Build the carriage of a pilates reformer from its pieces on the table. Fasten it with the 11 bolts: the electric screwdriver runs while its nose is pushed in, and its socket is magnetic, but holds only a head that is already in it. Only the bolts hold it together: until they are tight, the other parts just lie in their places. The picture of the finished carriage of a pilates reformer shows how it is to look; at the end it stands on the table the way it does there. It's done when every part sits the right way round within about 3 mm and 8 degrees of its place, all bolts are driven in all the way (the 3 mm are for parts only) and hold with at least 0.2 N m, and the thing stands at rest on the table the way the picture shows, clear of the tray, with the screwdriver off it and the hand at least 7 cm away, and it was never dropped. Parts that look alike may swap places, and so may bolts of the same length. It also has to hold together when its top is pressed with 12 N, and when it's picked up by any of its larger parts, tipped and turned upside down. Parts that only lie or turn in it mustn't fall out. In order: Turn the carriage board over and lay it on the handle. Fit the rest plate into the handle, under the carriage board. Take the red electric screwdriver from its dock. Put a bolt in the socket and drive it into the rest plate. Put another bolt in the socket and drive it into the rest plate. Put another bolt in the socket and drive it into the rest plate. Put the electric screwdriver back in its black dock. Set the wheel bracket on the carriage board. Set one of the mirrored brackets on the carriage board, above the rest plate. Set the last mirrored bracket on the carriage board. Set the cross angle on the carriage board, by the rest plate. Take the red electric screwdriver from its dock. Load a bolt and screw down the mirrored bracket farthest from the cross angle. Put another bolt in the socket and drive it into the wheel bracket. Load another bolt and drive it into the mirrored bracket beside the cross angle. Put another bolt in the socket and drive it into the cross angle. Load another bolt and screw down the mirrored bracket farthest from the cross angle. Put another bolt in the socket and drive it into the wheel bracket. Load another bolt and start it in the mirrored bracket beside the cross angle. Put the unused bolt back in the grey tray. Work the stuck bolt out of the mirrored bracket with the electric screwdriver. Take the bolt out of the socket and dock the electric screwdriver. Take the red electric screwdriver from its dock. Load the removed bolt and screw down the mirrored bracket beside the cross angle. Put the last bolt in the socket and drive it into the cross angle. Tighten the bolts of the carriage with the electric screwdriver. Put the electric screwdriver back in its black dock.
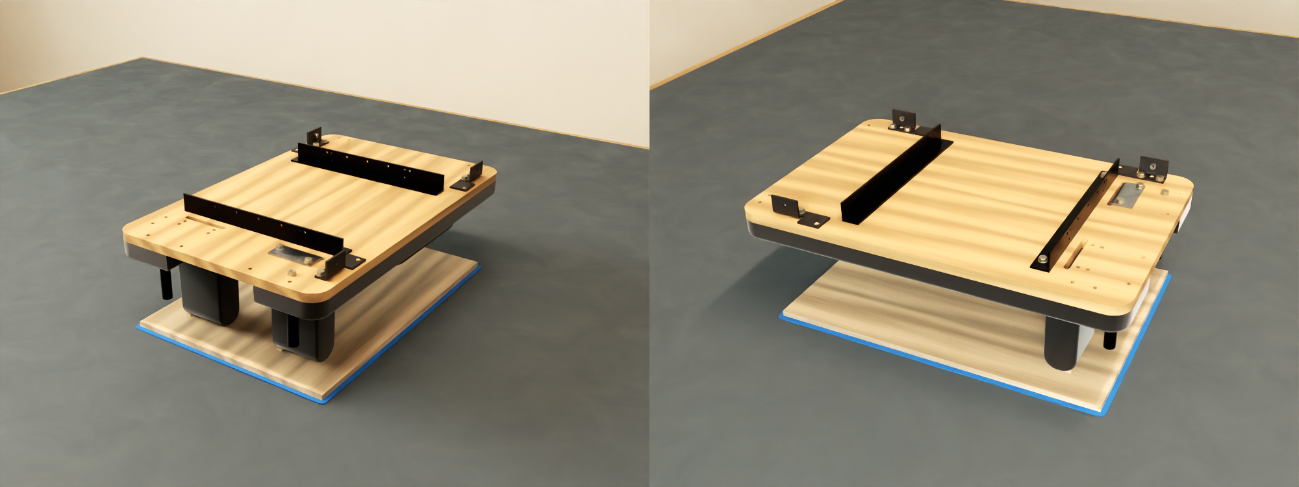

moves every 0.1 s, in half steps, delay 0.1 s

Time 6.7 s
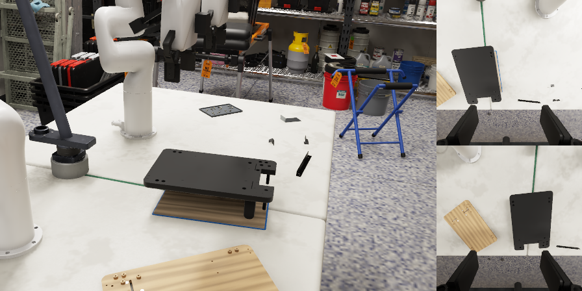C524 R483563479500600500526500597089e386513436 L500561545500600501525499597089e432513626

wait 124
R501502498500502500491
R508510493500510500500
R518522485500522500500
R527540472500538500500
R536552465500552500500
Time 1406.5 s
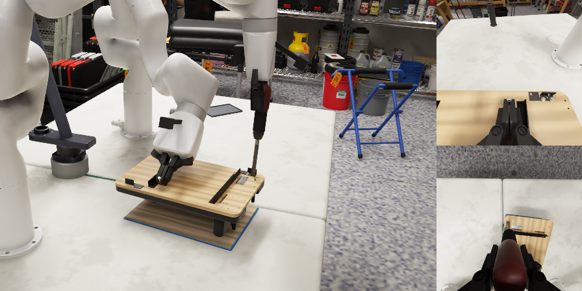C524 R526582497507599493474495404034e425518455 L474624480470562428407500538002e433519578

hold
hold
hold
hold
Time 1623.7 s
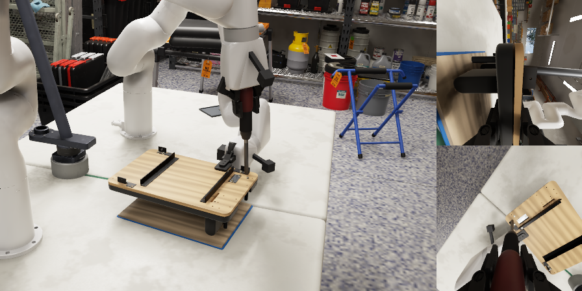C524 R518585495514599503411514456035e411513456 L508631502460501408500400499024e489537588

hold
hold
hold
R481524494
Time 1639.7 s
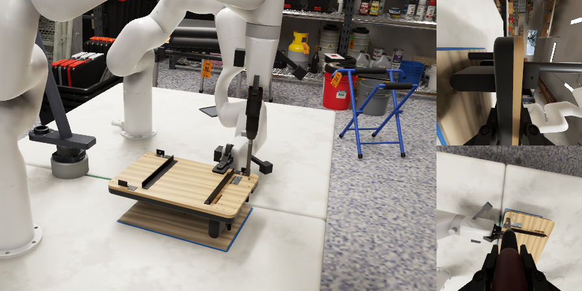C524 R523585496496600495487494401033e428519456 L506631499462503408499400497023e488536587

hold
hold
R500504500
hold
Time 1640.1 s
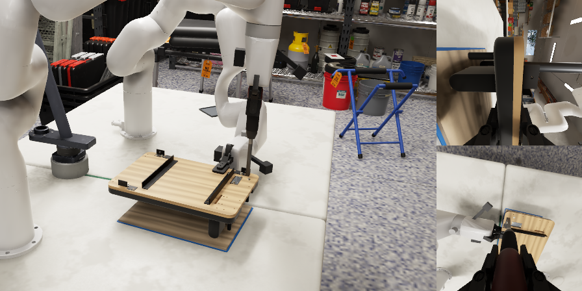C524 R523585496496600495488494401033e428519456 L506631499462503408500400497023e488536587

R501502498
hold
R500502500
hold
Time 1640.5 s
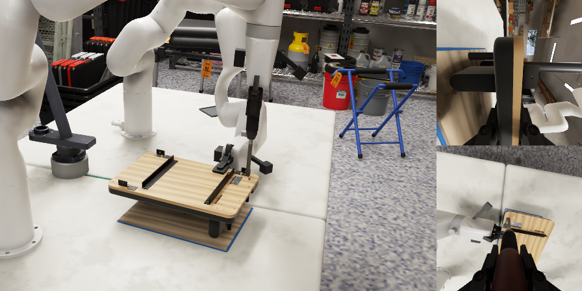C524 R523585496496600495488494401033e428519456 L506631499462503408500400497023e488536587

hold
R503504499
R502502501
hold
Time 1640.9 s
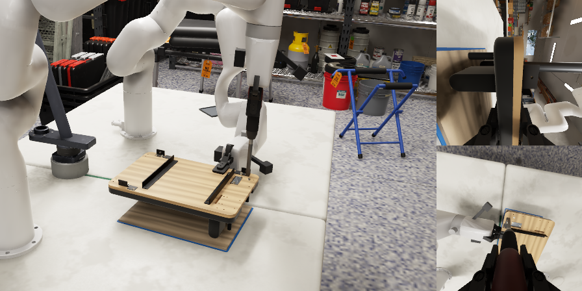C524 R523585496496600495487495401033e428519456 L506631499462503408500400497023e488536587

hold
hold
R500504500
R501502498
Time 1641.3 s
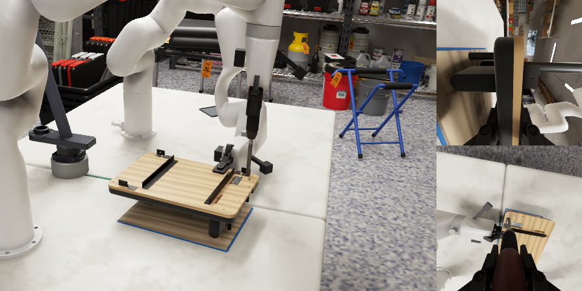C524 R523585496496600495487494401033e428519456 L506631499462503408499400497023e488536587

hold
hold
hold
hold
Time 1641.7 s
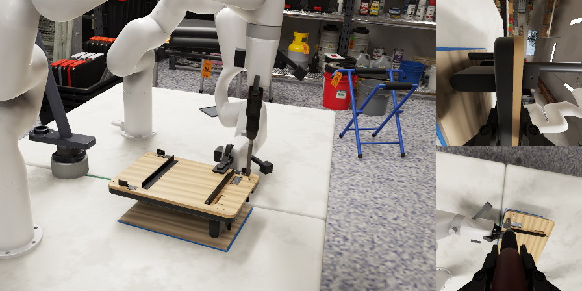C524 R523585496496600495487495401033e428519456 L506631499462503408500400497023e488536587

R500502500
R500504500
R501502498
hold
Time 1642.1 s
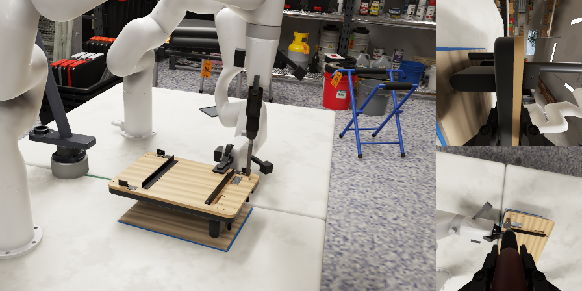C524 R523585496496600495487495401033e428519456 L506631499462503408500400497023e488536587

hold
hold
hold
R500502500
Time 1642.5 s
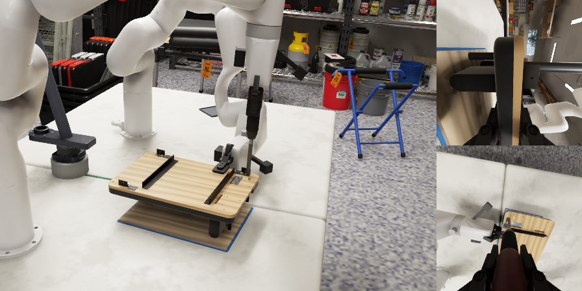C524 R523585496496600495488495401033e428519456 L506631499462503408500400497023e488536587

hold
hold
hold
hold
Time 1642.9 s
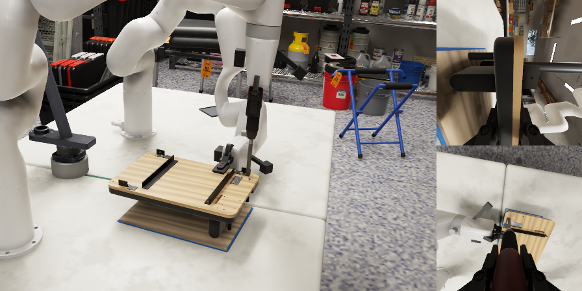C524 R523585496496600495487495401033e428519456 L506631499462503408499400497023e488536587

hold
hold
hold
hold
